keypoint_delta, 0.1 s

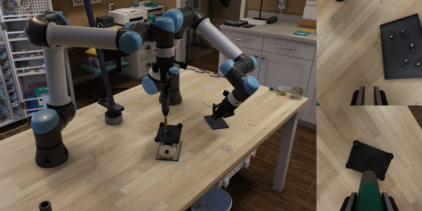R 20 524 1215, 0 100 0, 18 0 -98, 35. L 285 755 1376, -44 80 41, 89 43 13, 13. Camera 855, -1 45 89, 100 2 0

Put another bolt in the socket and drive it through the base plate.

R500499500502499490498499510 L493498515524514486522517496
